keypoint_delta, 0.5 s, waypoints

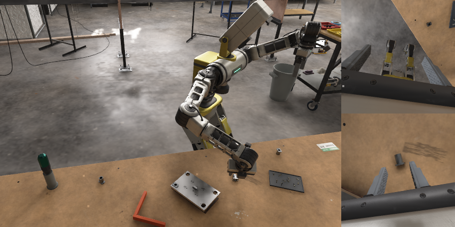R 317 861 786, 5 90 43, 99 1 -13, 47. L 653 526 1170, 1 100 0, -63 0 -78, 110. Base. Camera 925, 1 57 82, 100 -2 0

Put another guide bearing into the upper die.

R502502499503499503503498504 L500500500 B500500500
